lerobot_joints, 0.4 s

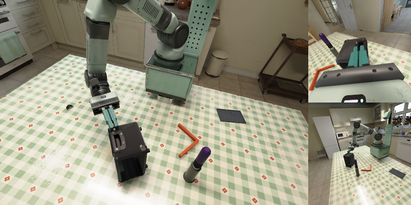R joints 31 51 -4 118 100 78 13, 494 -108 222, 70 68 -22, 69 -72 -3, 6. Camera 764 76 651, -70 -14 -70, -28 95 9
{"j1.pos": 30.9, "j2.pos": 51.1, "j3.pos": -4.0, "j4.pos": 117.7, "j5.pos": 100.3, "j6.pos": 78.4, "j7.pos": 13.4, "grip.pos": 6}

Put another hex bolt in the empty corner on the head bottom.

{"j1.pos": 31.0, "j2.pos": 51.3, "j3.pos": -3.9, "j4.pos": 117.6, "j5.pos": 100.4, "j6.pos": 78.6, "j7.pos": 13.2, "grip.pos": 22}
